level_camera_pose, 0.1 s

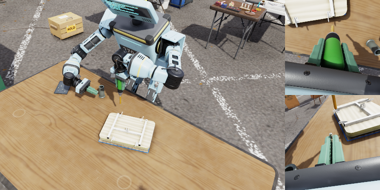R -242 964 1119, 92 23 -33, -34 0 -94, 3. L -75 836 1037, 1 100 0, -82 1 57, 33. Base. Camera 1094, 5 65 76, 100 -7 0
R439741530592523467466500406003 L481709509501600500418501557033 B500500500

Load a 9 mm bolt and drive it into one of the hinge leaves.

R439741530592523467466500406006 L470706514501600500418501557023
